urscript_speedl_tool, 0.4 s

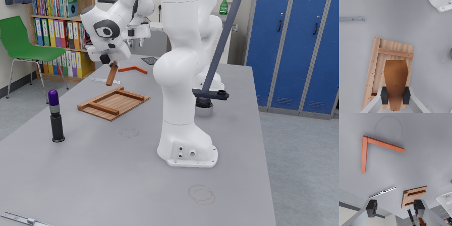R -181 456 1845, 4 93 -37, 84 -23 -49, 60. L -236 441 1393, 31 90 31, 91 -19 -36, 22. Camera 632, 2 44 90, 100 -5 0

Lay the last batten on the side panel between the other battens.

speedl(in_tool([0.227, -0.062, -0.008, 0.25, 0.19, 1.02]), a=5) # right
rq_move(62) # right
speedl(in_tool([-0.044, -0.005, 0.066, 0.03, -0.37, -1.16]), a=5) # left
rq_move(255) # left
